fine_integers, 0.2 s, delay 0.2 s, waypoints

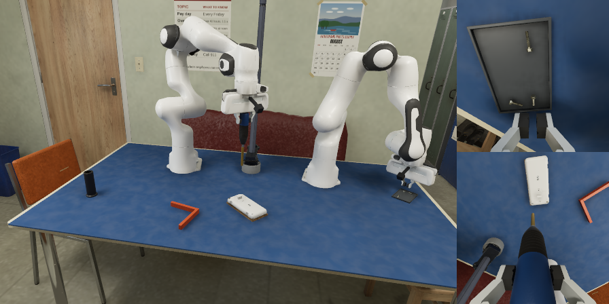R 322 -9 365, 0 -1 -100, 64 -76 1, 37. L 89 743 45, 1 -1 -100, -67 -74 0, 8. Camera 1489 128 681, -92 -16 -36, -18 98 2
32241,-941,36507,29448,10765,17,3687,8934,74262,4479,29240,-11312,154,794

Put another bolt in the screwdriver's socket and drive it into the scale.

32244,-912,36636,29427,10858,-74,2690,8301,74652,2487,29401,-11161,26,897
